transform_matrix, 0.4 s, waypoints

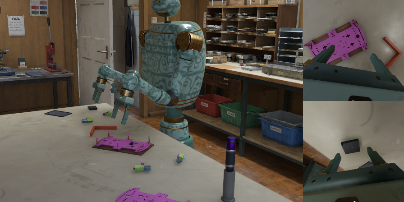R 350 -446 66, 34 -4 -94, 14 99 1, 81. L 475 241 123, 34 -1 -94, 1 -100 1, 110. Base. Camera 1173 1871 626, -46 -86 -23, -88 47 1
right matrix: -0.930 0.140 0.339 0.350 0.134 0.990 -0.042 -0.446 -0.342 0.006 -0.940 0.066; gripper: 0.081
left matrix: 0.942 0.007 0.336 0.475 0.010 -1.000 -0.007 0.241 0.336 0.010 -0.942 0.123; gripper: 0.110
base: 0.000 0.000 0.000

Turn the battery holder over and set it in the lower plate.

right matrix: -0.927 0.158 0.341 0.343 0.147 0.987 -0.056 -0.458 -0.346 -0.002 -0.938 0.064; gripper: 0.084
left matrix: 0.939 0.009 0.344 0.475 0.010 -1.000 -0.001 0.241 0.344 0.004 -0.939 0.123
